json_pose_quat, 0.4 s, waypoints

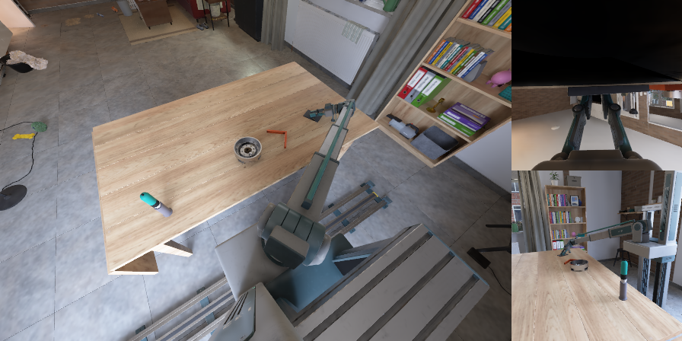R 655 -695 21, 64 61 -47, -69 72 0, 17. Base. Camera 14 136 844, 45 -26 -85, -50 -87 0
{"arm": {"position": [0.655, -0.695, 0.021], "rotation": [0.477, -0.320, 0.796, 0.190], "gripper": 0.017}, "base": [0.000, 0.000, 0.000]}

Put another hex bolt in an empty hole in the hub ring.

{"arm": {"gripper": 0.000}}
